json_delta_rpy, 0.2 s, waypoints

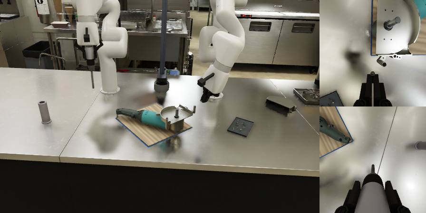R 326 -344 315, 18 5 -98, 26 -97 0, 37. L 456 218 178, -1 -34 -94, -72 -65 24, 2. Camera 1468 48 674, -88 -3 -48, -5 100 3

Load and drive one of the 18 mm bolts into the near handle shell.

{"right": {"position": {"x": -25.3, "y": 42.2, "z": 1.1}, "rotation": {"roll": 0.6, "pitch": 0.3, "yaw": 3.1}, "grip": 0.00}, "left": {"position": {"x": -29.6, "y": -86.1, "z": 16.4}, "rotation": {"roll": -12.6, "pitch": -2.2, "yaw": -4.4}, "grip": 0.00}}
